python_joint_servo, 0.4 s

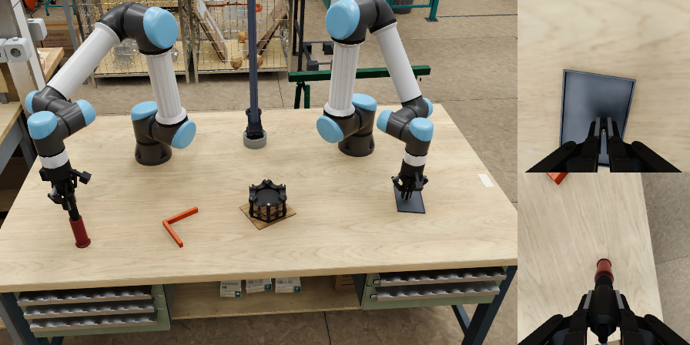R joints -36 6 108 114 90 -112, 546 -602 186, 0 2 -100, 97 -24 0, 28. L joints -38 1 143 143 90 140, 410 523 33, -1 0 -100, -3 -100 0, 6. Camera 1720 -78 1168, -79 4 -61, 6 100 -1
right.servo_j([-0.627, 0.099, 1.889, 1.985, 1.568, -1.952])
right.gripper.move(0.028)
left.servo_j([-0.660, 0.015, 2.487, 2.499, 1.572, 2.452])
left.gripper.move(0.006)

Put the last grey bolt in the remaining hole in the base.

right.servo_j([-0.627, 0.072, 1.839, 1.908, 1.568, -1.953])
right.gripper.move(0.014)
left.servo_j([-0.570, -0.036, 2.388, 2.208, 1.491, 2.271])
left.gripper.move(0.004)
